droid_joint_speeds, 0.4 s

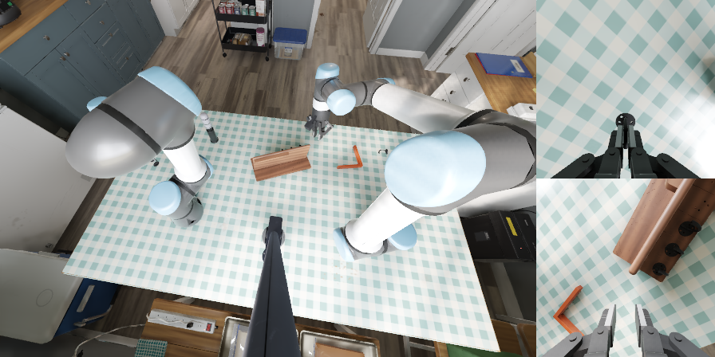R joints 20 11 104 103 94 -123, 480 -143 163, -15 -13 -98, 57 79 -19, 23. L joints -68 -15 139 116 95 61, 270 640 104, -14 -10 -99, -77 -62 17, 5. Camera -100 9 842, 42 6 -91, 15 -99 0

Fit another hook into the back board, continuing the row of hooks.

[-0.39, -0.15, 0.16, 0.04, 0.16, 0.97, 0.79, 0.32, -0.22, 0.09, -0.15, -0.04, -1.08, 1.00]
